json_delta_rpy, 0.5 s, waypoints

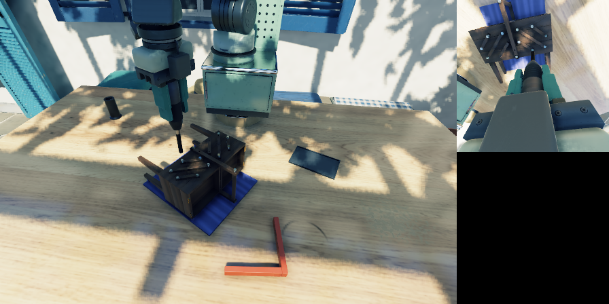R 445 -100 275, 0 0 -100, 87 -49 0, 32. Camera 816 61 502, -74 -9 -66, -14 99 1

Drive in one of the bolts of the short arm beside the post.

{"arm": {"position": {"x": 0.1, "y": -0.4, "z": 0.5}, "grip": 0.24}}
